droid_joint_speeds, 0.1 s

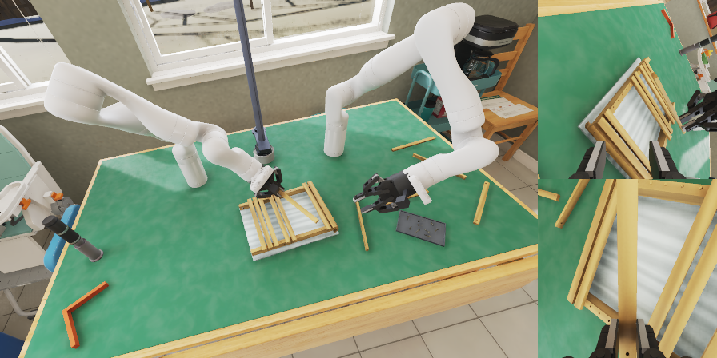R joints -13 46 -66 126 -125 -18 -62, 329 -5 120, -3 52 -85, 42 -77 -49, 15. L joints -18 46 1 96 -50 79 82, 493 238 160, -12 -82 -56, -50 -44 75, 39. Camera 908 -95 795, -69 8 -72, 21 97 -10

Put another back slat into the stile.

[0.79, -0.04, 0.17, -0.59, -0.58, -1.10, -0.45, 1.00, 0.15, 0.11, 0.26, -0.42, 0.30, 0.03, -0.62, 0.50]
